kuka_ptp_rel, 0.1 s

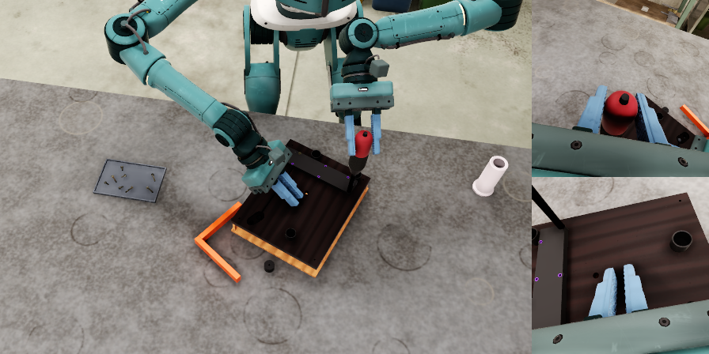R joints 85 47 -98 94 -85 34 -13, 571 -116 826, 41 58 -70, 82 -57 1, 11. L joints 103 17 -92 98 -135 80 82, 588 3 1013, 85 -3 -53, -6 -100 -3, 34. Torso joints 274. Base. Camera 1154 -239 1830, -54 6 -84, 10 100 0

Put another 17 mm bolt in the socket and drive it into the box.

L: GRIP(9.8)
